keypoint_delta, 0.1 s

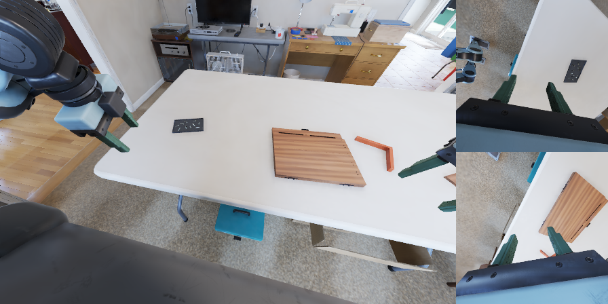R 366 254 128, 5 98 21, -52 -15 84, 62. L -240 252 265, 4 98 20, 0 -20 98, 62. Base. Head 13 50. Camera 1258, 0 77 64, 100 0 0

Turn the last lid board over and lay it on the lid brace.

R501500500 L501500501499500499499500499 B505492500
